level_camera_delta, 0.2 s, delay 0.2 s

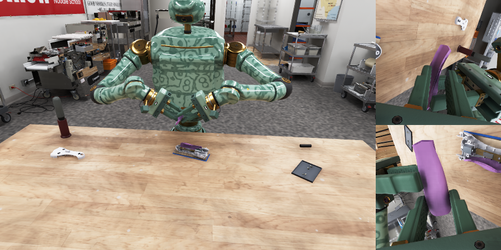R -32 393 861, 84 54 -7, -54 84 4, 30. L -18 385 824, -84 53 8, -53 -85 4, 20. Base. Camera 1326, 0 45 89, 100 -1 0

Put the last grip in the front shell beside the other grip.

R500500500500500500497 L496502500500500500500
